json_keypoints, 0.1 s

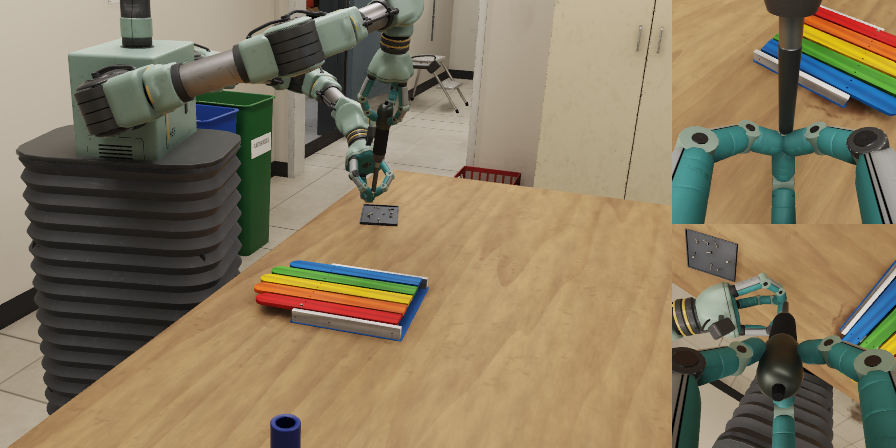R 540 54 1086, -10 23 -97, -26 -94 -20, 28, tips 0 -25 145, 18 10 143, -18 10 143. L 519 99 892, 27 -78 -57, -69 -56 45, 0, tips 0 7 133, 7 -4 133, -6 -4 134. Base. Camera 621 -1565 1421, -10 94 -34, 99 12 2
{"right": {"points": [551.7, 25.5, 1201.6, 546.0, 76.4, 1090.4, 533.3, 31.0, 1080.7], "thumb": [0.0, -24.7, 144.5], "index": [17.9, 10.1, 143.3], "middle": [-18.1, 10.5, 143.2]}, "left": {"points": [487.5, 192.3, 959.9, 512.5, 93.0, 896.6, 526.3, 104.3, 887.5], "thumb": [0.0, 6.6, 133.1], "index": [7.3, -4.4, 133.1], "middle": [-6.4, -4.3, 133.6]}, "base": [0.0, 0.0, 0.000]}

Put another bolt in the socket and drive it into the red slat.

{"right": {"points": [551.6, 25.3, 1201.3, 544.1, 69.3, 1088.7, 535.2, 38.0, 1082.0], "thumb": [-1.0, -9.6, 137.4], "index": [2.9, 1.2, 135.4], "middle": [-1.4, -1.8, 132.7]}, "left": {"points": [487.7, 192.3, 960.8, 512.7, 92.9, 897.6, 526.5, 104.1, 888.5], "thumb": [0.0, 2.9, 130.1], "index": [1.4, -0.3, 128.1], "middle": [-0.5, -0.2, 129.4]}, "base": [0.1, -0.2, 0.000]}
